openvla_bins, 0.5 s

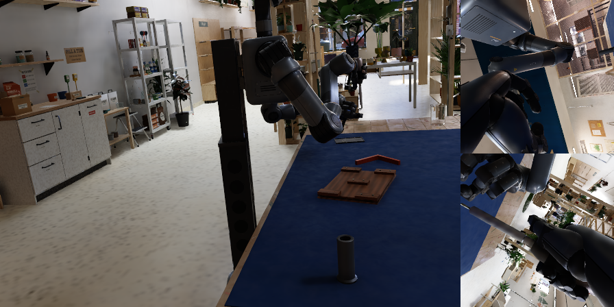R 600 -329 1772, 97 10 23, -22 -13 97, 0, tips 68 95 79, 23 31 74, 6 27 63, -12 25 61. L 563 -174 1823, 51 22 -83, 78 29 56, 5, tips 17 -31 108, 25 -61 109, 6 -44 75, -13 -40 67. Base. Camera 576, -11 -96 -25

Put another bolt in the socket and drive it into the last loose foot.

128 128 129 128 128 128 0 128 128 128 128 128 128 128 128 128 128 128 128 127 128 129 128 128 128 12 128 128 128 128 128 128 128 128 128 128 128 128 80 128 128
